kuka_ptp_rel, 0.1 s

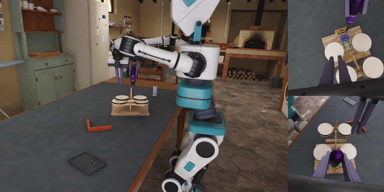R joints 116 48 -119 83 -35 73 100, 490 -173 1017, -12 60 -79, 98 21 1, 35. L joints 105 14 -101 75 113 -70 160, 533 -29 990, 6 -31 -95, -98 -21 1, 13. Torso joints 343. Base. Camera -5 1240 1311, 27 -92 -29, -96 -29 4

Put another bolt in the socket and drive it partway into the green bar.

R: PTP_REL {A1 -0.32, A2 -0.04, A3 -0.14, A4 0.00, A5 -0.20, A6 -0.25, A7 -0.03}
R: GRIP(25.0)
L: PTP_REL {A1 -2.63, A2 -0.63, A3 -0.49, A4 -1.15, A5 -1.68, A6 3.65, A7 1.10}
